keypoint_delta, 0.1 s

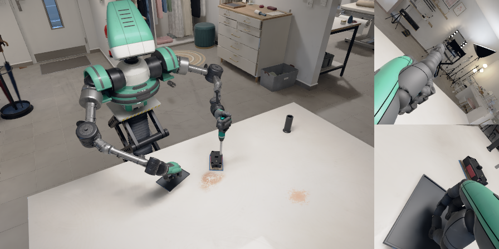R -109 964 909, 5 100 7, 65 -9 76, 0, tips 17 40 106, 19 53 108, 7 44 68, -10 41 61, -22 41 54. L 102 686 952, -55 0 -83, -83 4 55, 0, tips 66 -94 80, 22 -36 65, 5 -35 67, -11 -28 58, -27 -36 69. Base. Camera 1738, -2 58 82, 100 4 0

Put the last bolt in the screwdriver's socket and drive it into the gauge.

R505500505500501500491501505t500502499i500498499m500500500r500500500l500500500 L500499500500500501500500501t498499500i500498497m500498495r500497497l500500498
